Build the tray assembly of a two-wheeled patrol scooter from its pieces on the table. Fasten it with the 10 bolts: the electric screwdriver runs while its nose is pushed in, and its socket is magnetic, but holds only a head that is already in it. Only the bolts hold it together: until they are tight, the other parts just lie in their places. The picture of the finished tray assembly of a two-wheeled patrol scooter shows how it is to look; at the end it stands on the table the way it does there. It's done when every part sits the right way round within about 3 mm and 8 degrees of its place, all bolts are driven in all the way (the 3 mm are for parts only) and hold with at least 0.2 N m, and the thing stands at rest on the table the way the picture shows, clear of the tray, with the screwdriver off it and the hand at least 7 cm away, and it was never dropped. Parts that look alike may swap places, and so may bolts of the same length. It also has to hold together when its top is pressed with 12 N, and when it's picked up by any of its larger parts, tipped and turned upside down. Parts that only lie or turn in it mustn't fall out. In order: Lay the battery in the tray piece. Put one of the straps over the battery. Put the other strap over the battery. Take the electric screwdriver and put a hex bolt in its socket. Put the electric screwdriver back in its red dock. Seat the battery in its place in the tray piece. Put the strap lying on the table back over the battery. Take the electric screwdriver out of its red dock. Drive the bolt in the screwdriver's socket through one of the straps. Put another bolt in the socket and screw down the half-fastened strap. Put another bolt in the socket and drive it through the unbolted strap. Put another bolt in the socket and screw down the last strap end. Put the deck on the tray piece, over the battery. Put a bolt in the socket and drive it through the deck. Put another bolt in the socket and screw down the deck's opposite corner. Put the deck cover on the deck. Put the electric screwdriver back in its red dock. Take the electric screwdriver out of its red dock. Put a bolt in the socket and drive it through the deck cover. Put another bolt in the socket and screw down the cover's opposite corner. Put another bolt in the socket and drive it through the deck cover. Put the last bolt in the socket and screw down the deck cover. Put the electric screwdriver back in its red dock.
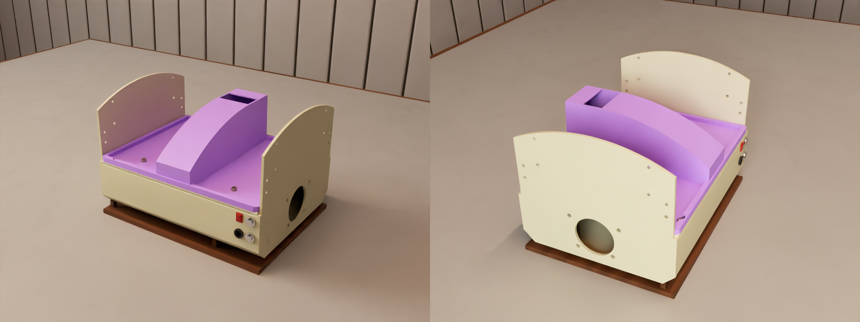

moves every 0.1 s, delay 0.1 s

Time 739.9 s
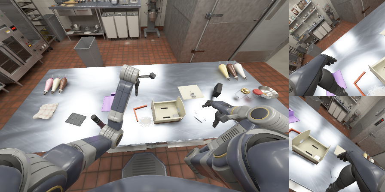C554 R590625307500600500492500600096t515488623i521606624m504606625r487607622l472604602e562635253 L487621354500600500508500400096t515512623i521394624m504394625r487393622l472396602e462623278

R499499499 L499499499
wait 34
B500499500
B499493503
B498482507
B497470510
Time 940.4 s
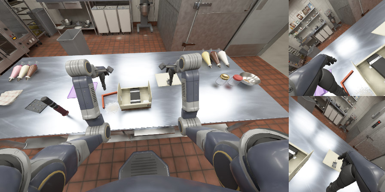C554 R539610366499600509492491599065t514493624i515601625m506543574r490540566l479539559e556622290 L440611357499600509508509401096t515512623i521394624m504394625r487393622l472396602e446623280

B492557501
B492561501
B492564501
B491566501
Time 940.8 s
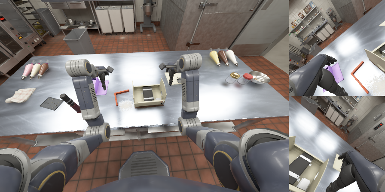C554 R540610366499600509492491599065t514493624i515601625m506543574r490540566l479539559e556622290 L440611357499600509508509401096t515512623i521394624m504394625r487393622l472396602e446623280

B491568501
B491569501
B491570501
B491569501
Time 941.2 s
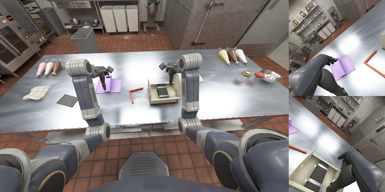C554 R540610366499600509492491599065t514493624i515601625m506543574r490540566l479539559e557622290 L440611358499600509508509401096t515512623i521394624m504394625r487393622l472396602e446623280

B491568500
B491567500
B492565501
B492561501
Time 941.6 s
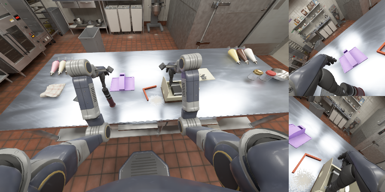C554 R540610366499600509492491599065t514493624i515601625m506543574r490540566l479539559e557622290 L440611358500600509508509401096t515512623i521394624m504394625r487393622l472396602e447623281

B492558501
B493554501
B494549501
B494544500
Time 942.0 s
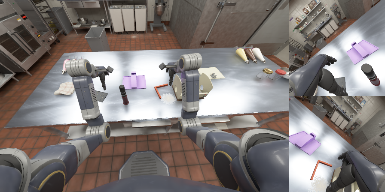C554 R540610366499600509492491599065t514493624i515601625m506543574r490540566l479539559e557622290 L440611358500600509508509401096t515512623i521394624m504394625r487393622l472396602e447623281

B495539500
B496532500
B497526500
B497520500
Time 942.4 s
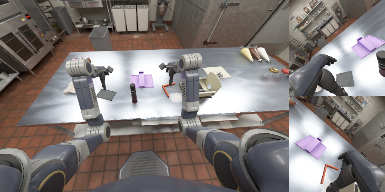C554 R540610366499600509492491599065t514493624i515601625m506543574r490540566l479539559e557622290 L440611358500600509508509401096t515512623i521394624m504394625r487393622l472396602e447623281

B498513501
B499506501
hold
hold
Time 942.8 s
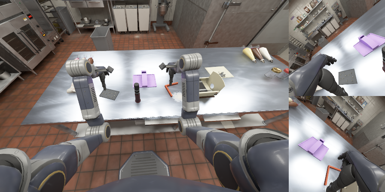C554 R540610366499600509492491599065t514493624i515601625m506543574r490540566l479539559e557622290 L440611358500600509508509401096t515512623i521394624m504394625r487393622l472396602e447623281

hold
hold
hold
hold
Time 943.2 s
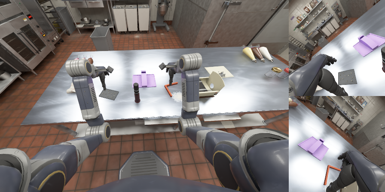C554 R540610366499600509492491599065t514493624i515601625m506543574r490540566l479539559e557622290 L440611358499600509508509401096t515512623i521394624m504394625r487393622l472396602e446623281

hold
hold
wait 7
Ri501500500m500500503
Rt501498500i504502500m499503518
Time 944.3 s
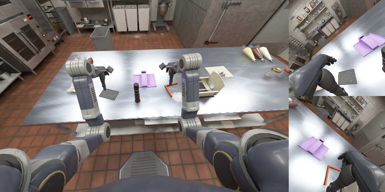C554 R540610366499600509492491599065t514493624i515601625m506543575r490540566l479539559e557622290 L440611358499600509508509401096t515512623i521394624m504394625r487393622l472396602e446623280

Rt501497499i506503499m498518538
Rt500496499i507504499m500551545
Rt500497499m501553531
Ri503502500m502538511
